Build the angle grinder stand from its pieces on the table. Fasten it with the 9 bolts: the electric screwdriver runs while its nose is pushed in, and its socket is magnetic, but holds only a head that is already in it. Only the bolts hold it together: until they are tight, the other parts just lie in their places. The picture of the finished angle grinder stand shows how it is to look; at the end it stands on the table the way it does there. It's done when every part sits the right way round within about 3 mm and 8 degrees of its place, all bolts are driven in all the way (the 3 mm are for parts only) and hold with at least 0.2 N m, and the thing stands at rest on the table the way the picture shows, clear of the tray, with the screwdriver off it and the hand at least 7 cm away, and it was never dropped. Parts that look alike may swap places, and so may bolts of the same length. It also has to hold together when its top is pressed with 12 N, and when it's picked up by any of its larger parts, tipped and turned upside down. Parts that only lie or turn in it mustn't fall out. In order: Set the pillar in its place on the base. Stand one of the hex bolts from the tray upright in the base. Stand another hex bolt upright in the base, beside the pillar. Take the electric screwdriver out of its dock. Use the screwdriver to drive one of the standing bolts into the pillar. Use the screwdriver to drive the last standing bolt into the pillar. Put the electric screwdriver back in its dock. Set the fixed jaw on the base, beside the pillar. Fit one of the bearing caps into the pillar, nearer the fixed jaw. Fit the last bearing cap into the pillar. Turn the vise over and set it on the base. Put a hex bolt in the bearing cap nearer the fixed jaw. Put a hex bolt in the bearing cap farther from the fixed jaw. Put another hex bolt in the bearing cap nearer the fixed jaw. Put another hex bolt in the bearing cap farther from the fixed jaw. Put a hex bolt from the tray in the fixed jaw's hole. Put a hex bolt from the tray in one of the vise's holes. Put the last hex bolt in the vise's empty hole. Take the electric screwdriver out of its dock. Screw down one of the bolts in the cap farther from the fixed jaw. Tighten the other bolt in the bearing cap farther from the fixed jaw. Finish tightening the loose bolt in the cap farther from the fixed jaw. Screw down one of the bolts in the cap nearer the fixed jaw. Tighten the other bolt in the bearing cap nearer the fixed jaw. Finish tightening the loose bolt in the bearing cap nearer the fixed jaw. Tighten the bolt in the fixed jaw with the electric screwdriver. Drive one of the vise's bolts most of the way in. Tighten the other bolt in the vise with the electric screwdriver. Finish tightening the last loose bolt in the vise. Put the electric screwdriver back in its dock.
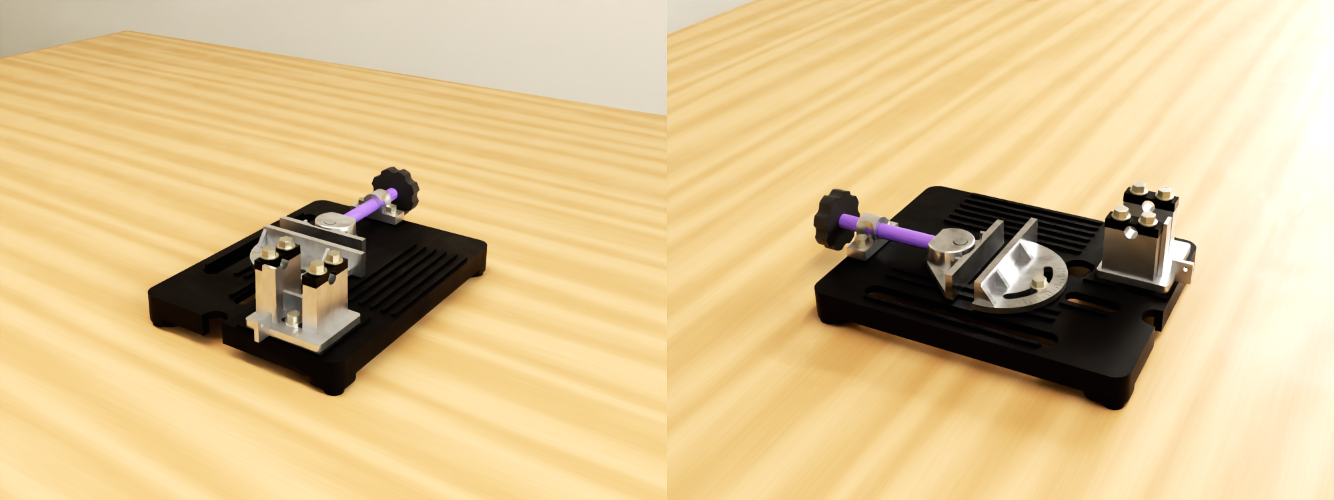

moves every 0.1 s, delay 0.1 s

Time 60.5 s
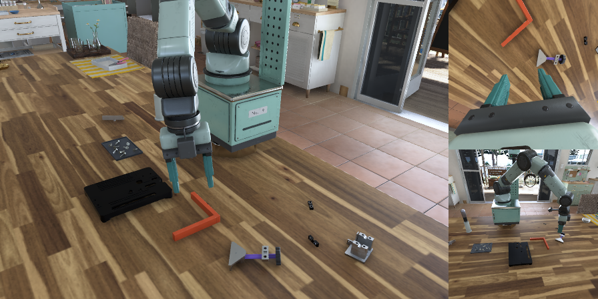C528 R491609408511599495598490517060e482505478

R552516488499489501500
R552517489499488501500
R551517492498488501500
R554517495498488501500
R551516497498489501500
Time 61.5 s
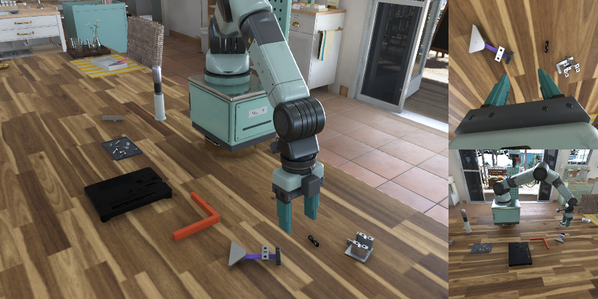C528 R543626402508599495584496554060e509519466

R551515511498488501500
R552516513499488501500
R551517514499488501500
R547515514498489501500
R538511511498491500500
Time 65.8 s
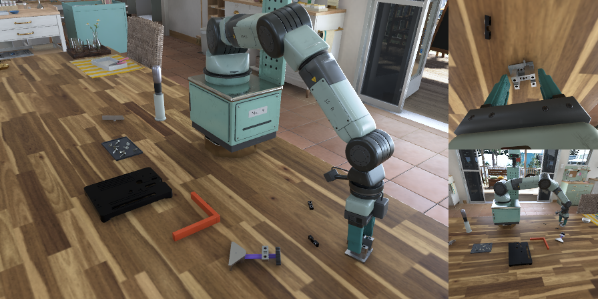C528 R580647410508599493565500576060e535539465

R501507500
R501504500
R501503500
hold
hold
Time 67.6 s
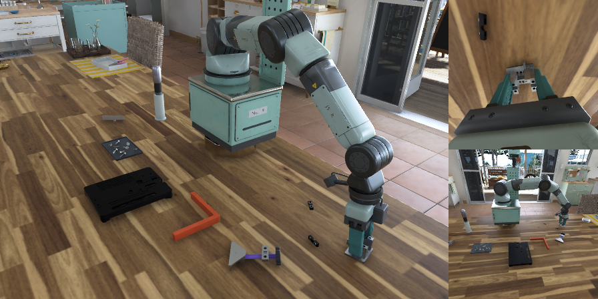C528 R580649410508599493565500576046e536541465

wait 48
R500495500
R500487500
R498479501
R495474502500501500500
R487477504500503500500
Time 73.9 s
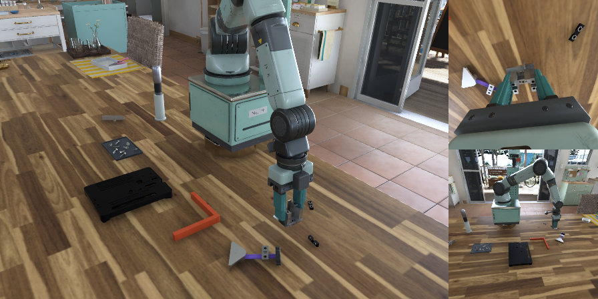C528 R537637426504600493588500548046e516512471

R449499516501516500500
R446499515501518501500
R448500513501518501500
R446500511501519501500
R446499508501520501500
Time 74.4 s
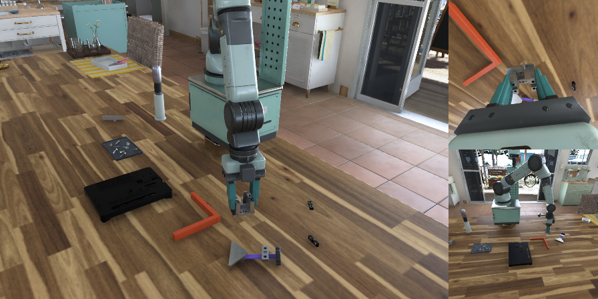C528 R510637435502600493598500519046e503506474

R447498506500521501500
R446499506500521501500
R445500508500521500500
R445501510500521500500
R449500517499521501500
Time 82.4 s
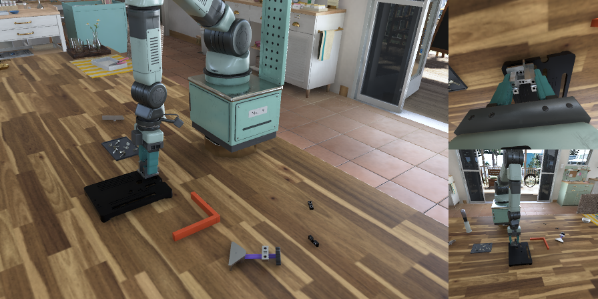C528 R445641483491599494556500417046e459502492

R499503500
R500503500
R500503500
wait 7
R500504500
hold
R500503500
hold
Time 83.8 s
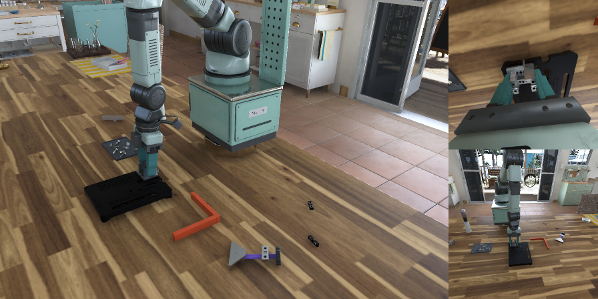C528 R445642483491599494556500417046e458503492

R500502500
hold
R500503501
R501502501
R501502500
hold
R501503499
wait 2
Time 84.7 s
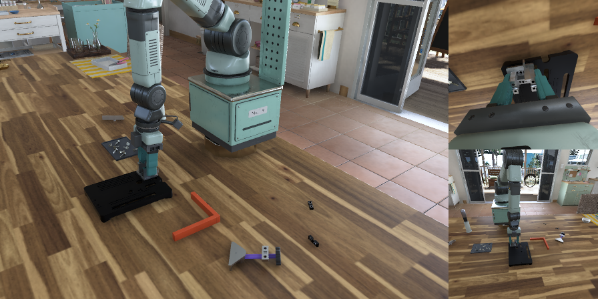C528 R445642483491599494556500417046e458503492

R500502498
R499502499
R499502500500501500500
R499503502
R499503503
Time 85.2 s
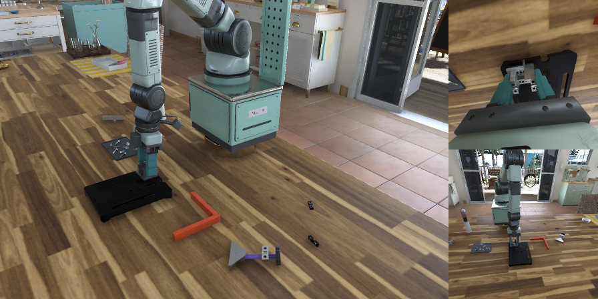C528 R444642483491599494556500417046e458503492

R500502504
R501502504
R502502503
R502503503
R503503501
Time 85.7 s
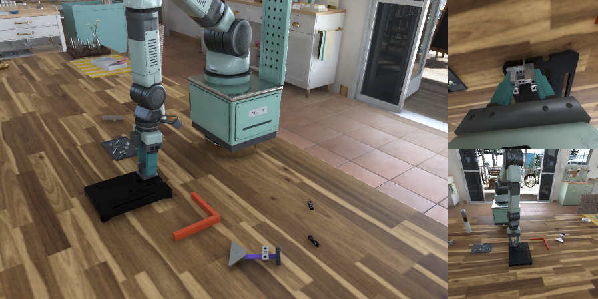C528 R444642484491599494556500417046e458503493

hold
R503502500
R503502499
R502503498
R501503497
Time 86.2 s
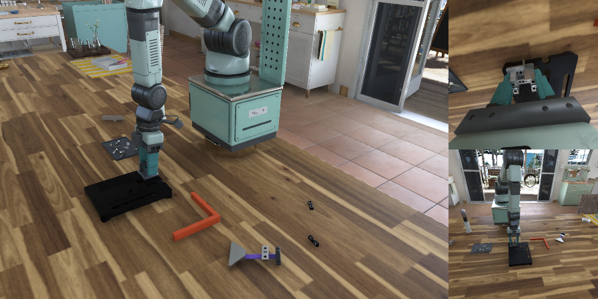C528 R445642484491599494556500417046e458503492

R500502497
R499502497
R500501500
R501501501
R501502501
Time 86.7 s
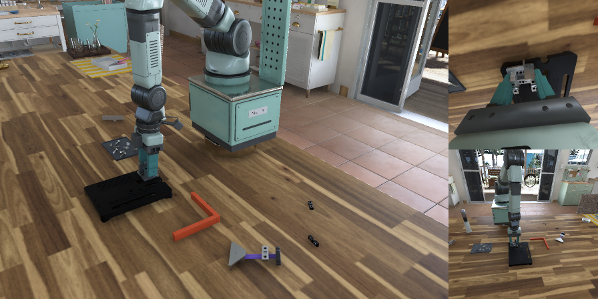C528 R445643483491599494556500417046e458503492

R501502501500499500500
R501503501
R500503501
hold
R500502501
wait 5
R501502501
hold
R500503500
R500502499
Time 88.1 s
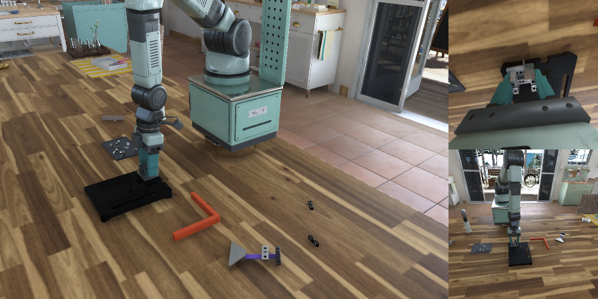C528 R445643483491599494556500417046e458503492

R500502500
R499502500
hold
R498502500
R498502501
R499502502
hold
R500502502
R501502502
R501502503
R502502502
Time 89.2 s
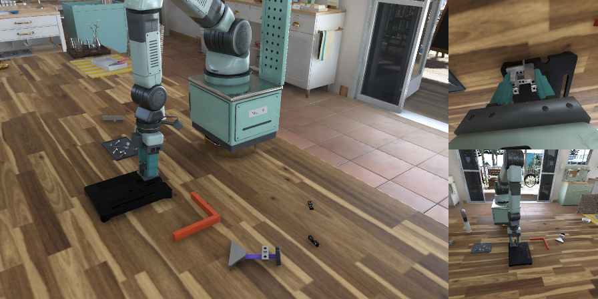C528 R445643483491599494557500418046e458503492

R503503502
R503502501
hold
R504503500
R503503499
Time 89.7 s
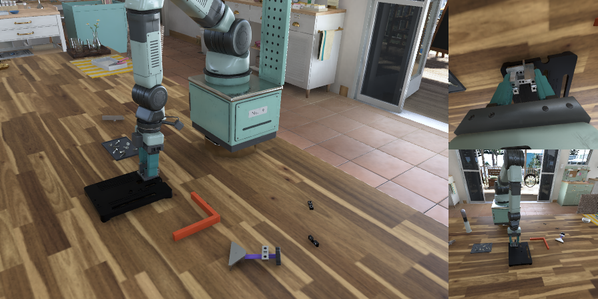C528 R445643483490599494556500417046e459503491

R503502498
hold
R502502498
R502502497
R501503497
R500502497
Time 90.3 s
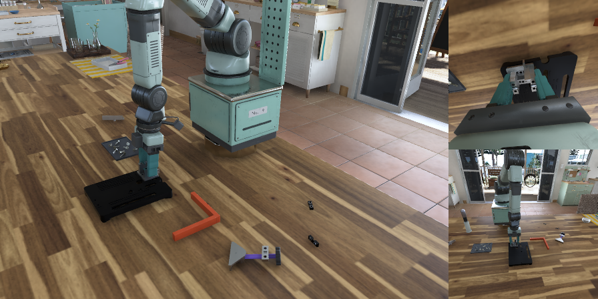C528 R445643483491599495556501417046e459503491

hold
R499502498
R498502498
R498502499
hold
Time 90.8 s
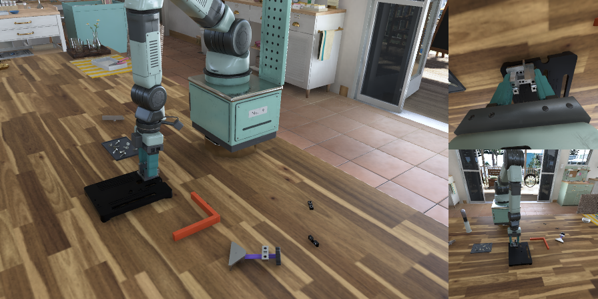C528 R445643483491599494556500417046e458503492

R499502501
hold
hold
R499502502
R501502502
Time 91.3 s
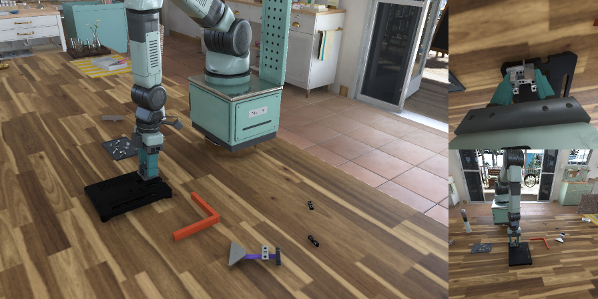C528 R445643483491599494556500417046e458503492

hold
R502502502
R503502501
hold
R503502500
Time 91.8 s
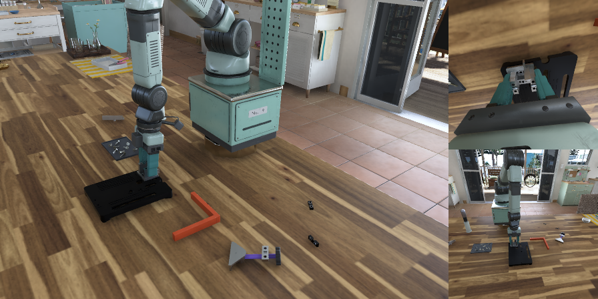C528 R445643483490599494556500417046e459503491

hold
R503503499
hold
R502502498
hold
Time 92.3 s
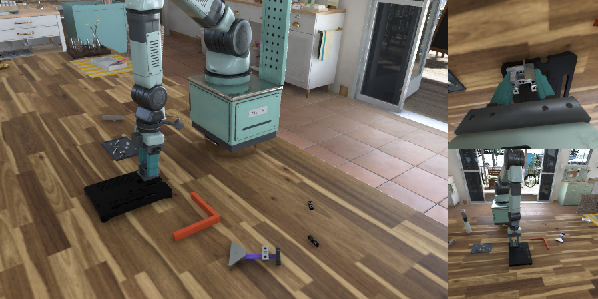C528 R445643483491599494556500417046e459503491

R502502499
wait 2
R502502499500501500500
R502502499500502500500
R501502499500501500500
R501502499500498500500
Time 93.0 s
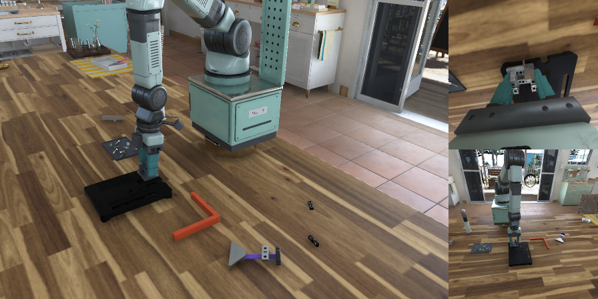C528 R445643483490599494555501417046e459503491

hold
R502502500500498500500
R501502500
R501502499
R502502499500499500500
hold
R501502499
R501502499500501500500
R501503499500502500500
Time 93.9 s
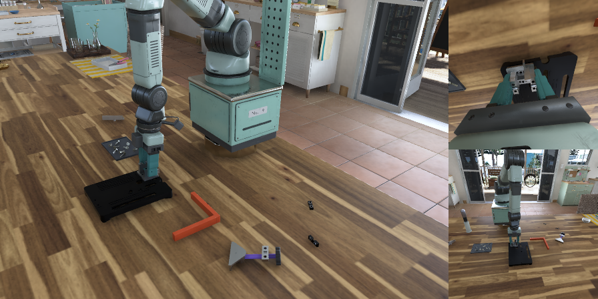C528 R445643483490599494557501418046e459503491

R501502499
R501502498500499500500
R500502499500497500500
hold
hold
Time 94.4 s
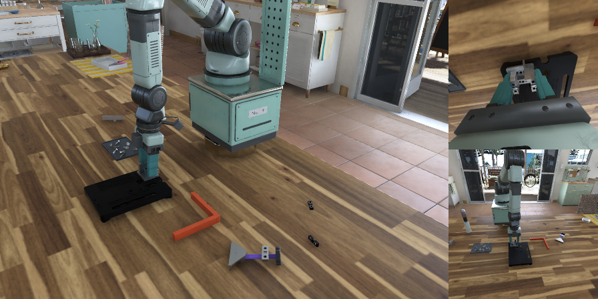C528 R445643483491599494557501418046e459503491

hold
R500502500
hold
R501502500
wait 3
R502502500
hold
R502502499
R502502498
hold
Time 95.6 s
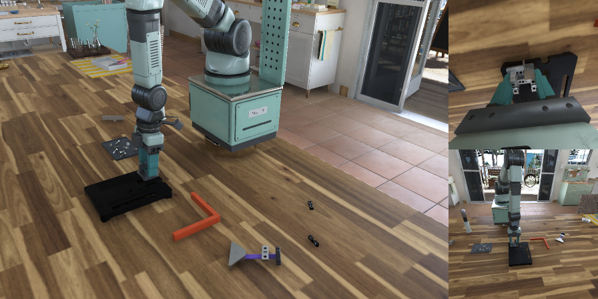C528 R445643483491599494557501418046e459503491

hold
R501503498500500500500
R501502498500502500500
R500502498499503500500
R500502498499500500500
R499502498500498500500
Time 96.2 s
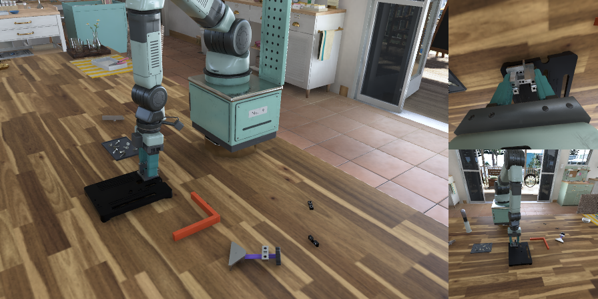C528 R445643483491599494555501417046e459503491

R499502499500497500500
R499502500
R500502500
hold
R500502501
hold
R501502501
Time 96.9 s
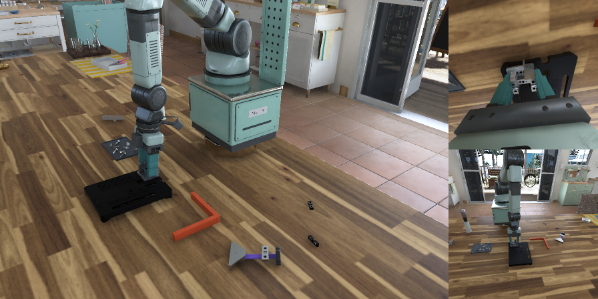C528 R445643483491599494557500418046e458503492

R502502501
hold
R503502501
hold
R504502500
R504502499
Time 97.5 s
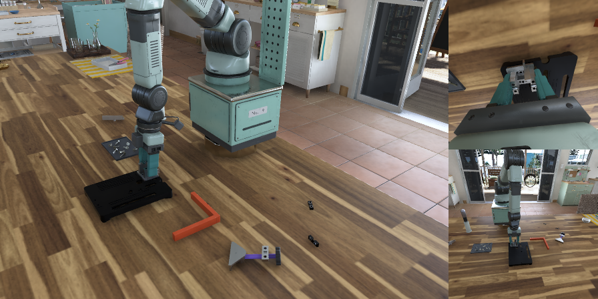C528 R445643483490599494557501418046e459503491

R504503499500500499500
R503503499500501499500
R504502498
R503502497500502499500
R503502497500501499500
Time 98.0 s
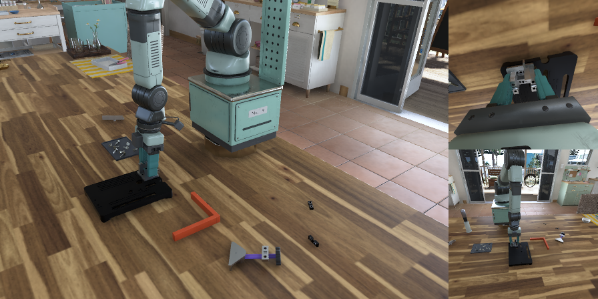C528 R445643483490599494556501417046e459503491

R502502497500499500500
R501502498499498500500
R500502499499497499500
R499502500499497499500
R498502501
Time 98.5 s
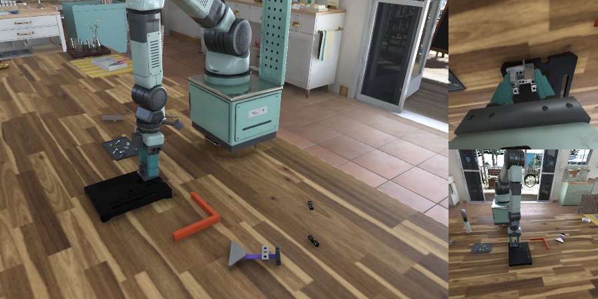C528 R445643483491599494557500418046e459503491

R498502501500500500500
R498502502500502500500
R499502502500504500500
R499502501500504500500
R499502502500501500500
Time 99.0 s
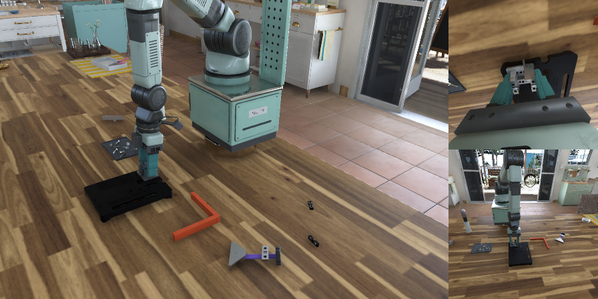C528 R445643483491599494555500417046e458503492

R498502502
R497502503
hold
R497502503501502501500
R500500500500500500500
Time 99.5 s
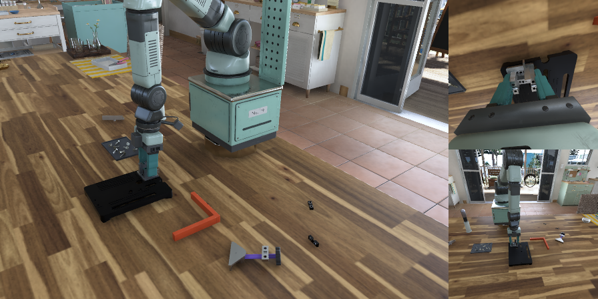C528 R445643483491599494555500417046e458503492

hold
hold
hold
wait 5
R500500500500500500515
R500500500500500500508
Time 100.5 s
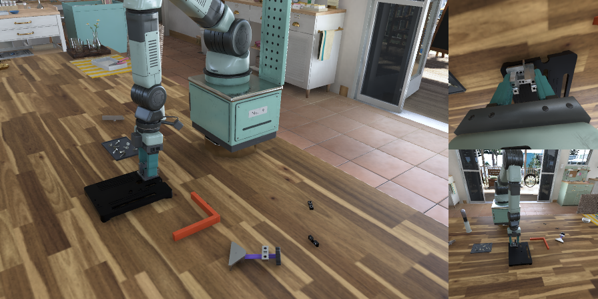C528 R445643483491599493555499417046e458503492

hold
hold
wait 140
R500499500
R500492500
R500484500500500500503
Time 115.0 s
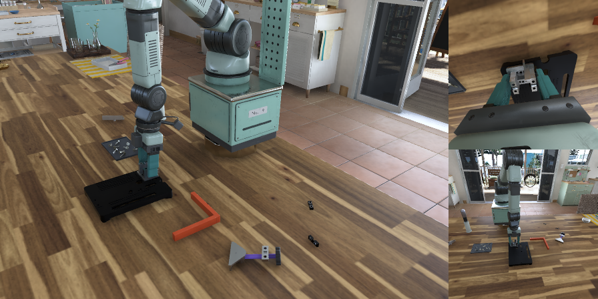C528 R445643483491599493555499417054e458503492

R498477501499502500500
R495475501499504500494
R488480505497511499500
R480490509494518498485
R474498513492524498500
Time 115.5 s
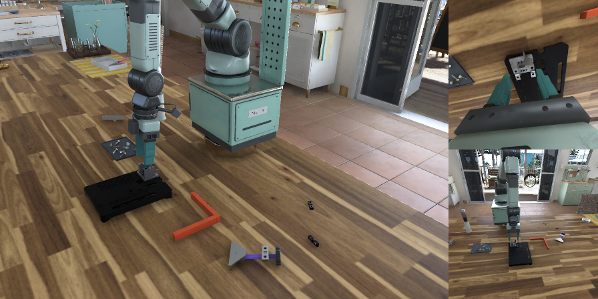C528 R441632484491599491546496411043e457494504

R472502515492525498494
R472504517492527497500
R474504518492526496494
R475503520491526496500
R476502522491526496494
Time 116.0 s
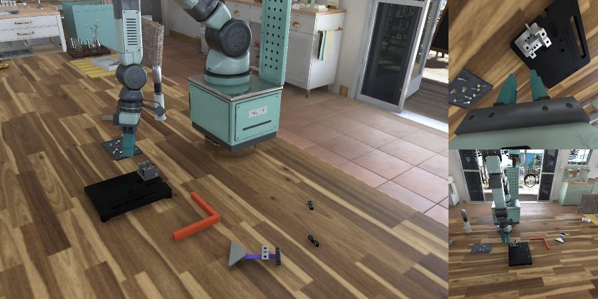C528 R429633492490598482505483402030e444496518

R475502524491526495500
R476502526491525495494
R479503528491525494500
R481503529491526493500
R484503530491525493500
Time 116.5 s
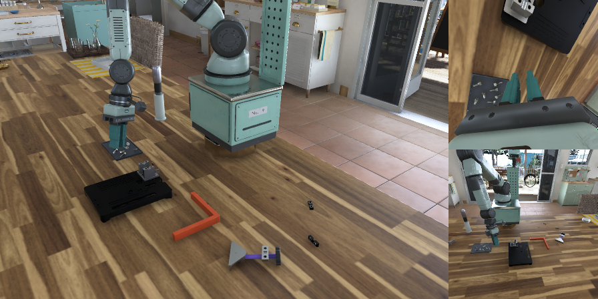C528 R416634507487595471454468417018e432502552

R487503531491524493500
R489503532490525492500
R492501532490524491503
R493501532490524491500
R495501532490524490500
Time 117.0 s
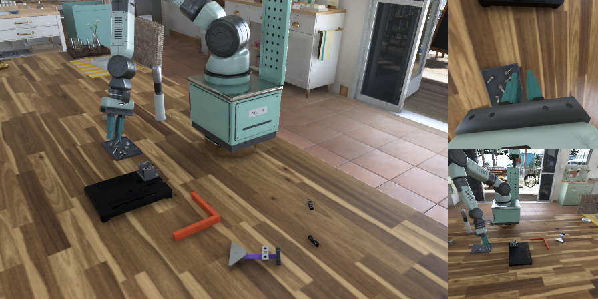C528 R410635524485591461419466452020e434509582

R497502531490524489495
R498502531490524489500
R499502529490523489500
R499502528490522488506
R498502528490523487500
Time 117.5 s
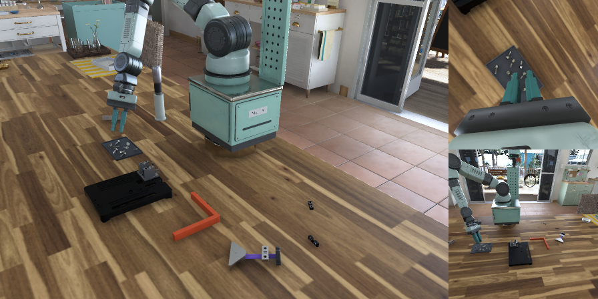C528 R409636538483586452403477492016e442515601

R498503526490522487500
R497503522492518489500
R498502516494513492500
R498501509497508496500
R500500503
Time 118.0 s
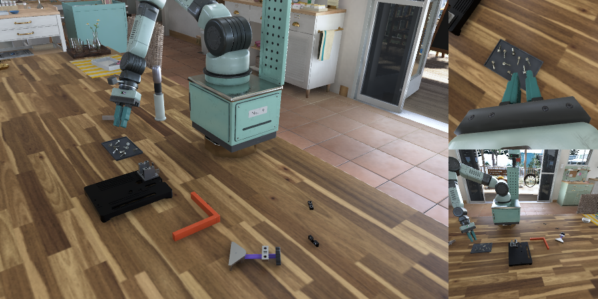C528 R408637550482581445404498529016e449520613

hold
hold
hold
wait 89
R499502499
R498508495
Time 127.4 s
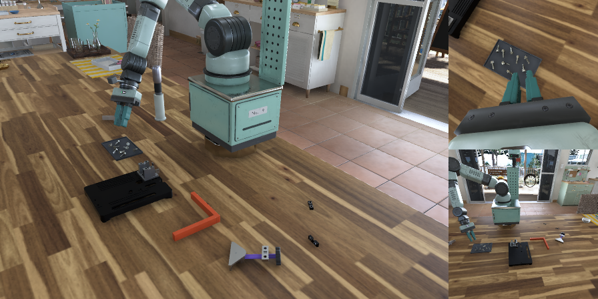C528 R408637551481581445405499531016e450520614

R496514491
R496518488
R495519488500499500500
R496517489
R496514491500500500500
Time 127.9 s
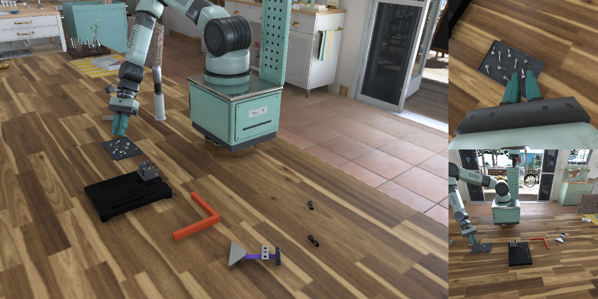C528 R406645546482581444405500530016e445528613

R497509493
R498506495
R499503498
R500502499
hold
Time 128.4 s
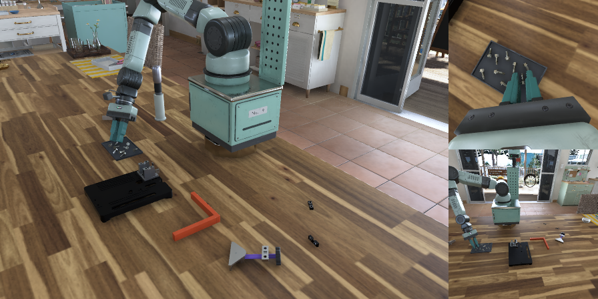C528 R405649543482581444405500531016e442533612

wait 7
R501500499
R501501498500500500484
hold
hold
hold
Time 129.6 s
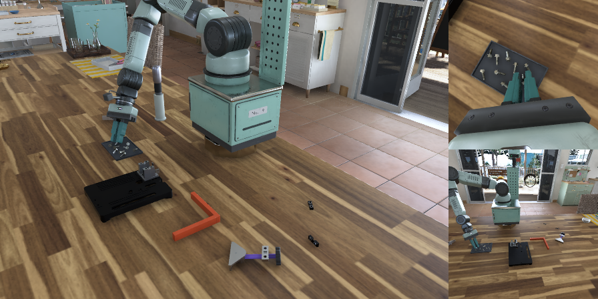C528 R405650543482581444405500531011e442534612

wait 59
R500497500
R501490500
R501482499
R502476496500499499500
R504475491501497497500
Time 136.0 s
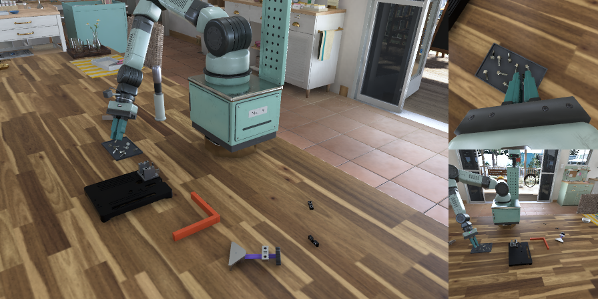C528 R406646543482581444405500531011e443530612

R510481482503494494500
R517489473505490491500
R525498466509486488500
R530503461512482486500
R531505462515481487500e477480399
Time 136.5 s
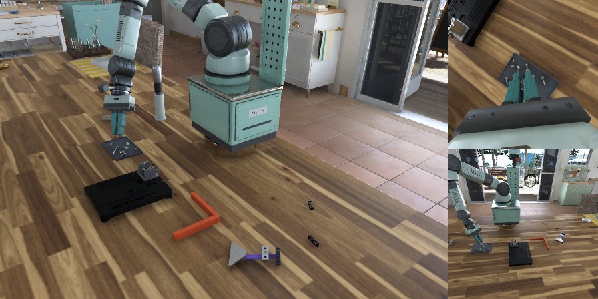C528 R412638532500586449402510517011e435514590

R528507466518481490500
R523508469520481493500
R518507470520481496500
R513503470520481500500
R509500467520481504500
